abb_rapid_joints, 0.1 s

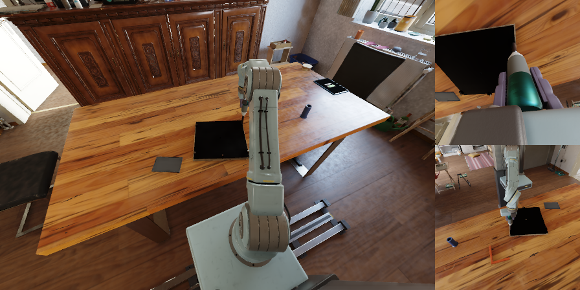R joints 25 52 1 63 -22 76 -30, 657 -271 181, 1 0 -100, -26 -97 0, 35. Torso joints 507. Base. Camera 10 155 730, 59 -25 -77, -39 -92 0
MoveAbsJ [24.8,52.2,0.8,63.1,-21.8,75.5,-30.3], vmax, fine, tool0;
g_MoveTo 35.3;
Set_torso [506.9];
Set_base [0.0,0.0,0.0];

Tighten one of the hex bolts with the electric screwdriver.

MoveAbsJ [24.8,52.5,0.8,63.3,-21.8,75.1,-30.1], vmax, fine, tool0;
g_MoveTo 26.0;
